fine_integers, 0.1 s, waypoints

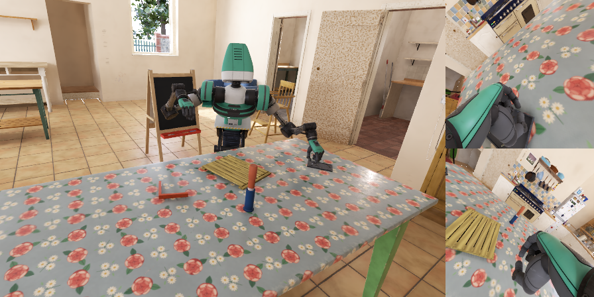R 552 -241 1009, 21 15 -97, 79 55 25, 1, tips 18 35 106, 18 59 108, 6 44 74, -10 40 66, -21 39 59. L 517 496 794, 0 -6 -100, -89 -46 3, 2, tips 18 -35 106, 18 -59 108, 7 -44 74, -10 -41 66, -21 -39 59. Base. Camera 1931 0 1424, -92 -3 -38, -6 100 6
55217,-24053,100888,13923,26638,3433,149,1778,3488,10619,1821,5908,10822,631,4368,7421,-963,4000,6601,-2093,3894,5943,51669,49625,79373,26385,-15986,445,191,1771,-3460,10629,1831,-5947,10762,661,-4355,7410,-1004,-4054,6582,-2106,-3895,5944,0,0,0

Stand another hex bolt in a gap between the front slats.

55261,-24000,100819,13730,26772,3416,154,1770,3415,10628,1821,5898,10814,601,4369,7380,-974,4055,6523,-2080,3889,5942,49997,54437,79096,27918,-14257,31,186,1759,-3462,10723,1827,-5960,10763,658,-4354,7418,-1006,-4061,6621,-2145,-3896,5997,-9,41,-3
